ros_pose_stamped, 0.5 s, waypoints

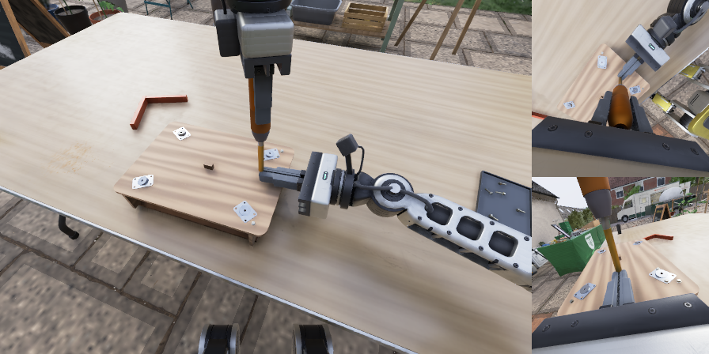R 394 -2 86, 31 94 -13, 95 -31 0, 1. L 398 8 235, 0 0 -100, -99 -17 0, 30. Base. Head 0 52. Camera 115 0 436, 62 0 -79, 0 -100 0
right_pose: {position: {x: 0.3943, y: -0.0016, z: 0.0860}, orientation: {x: -0.608, y: -0.439, z: -0.536, w: 0.388}}
right_gripper: {position: 0.0012}
left_pose: {position: {x: 0.3981, y: 0.0076, z: 0.2349}, orientation: {x: -0.766, y: 0.643, z: 0.002, w: 0.001}}
left_gripper: {position: 0.0304}
base: {forward: 0.0000, left: 0.0000, turn_left: 0.000}
head: {pan: 0.000, tilt: 0.907}

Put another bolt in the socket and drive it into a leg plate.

right_pose: {position: {x: 0.3934, y: -0.0034, z: 0.0938}, orientation: {x: -0.608, y: -0.439, z: -0.536, w: 0.388}}
right_gripper: {position: 0.0122}
left_pose: {position: {x: 0.3982, y: 0.0074, z: 0.2345}, orientation: {x: -0.766, y: 0.643, z: -0.001, w: 0.000}}
left_gripper: {position: 0.0004}
head: {pan: -0.002, tilt: 0.907}
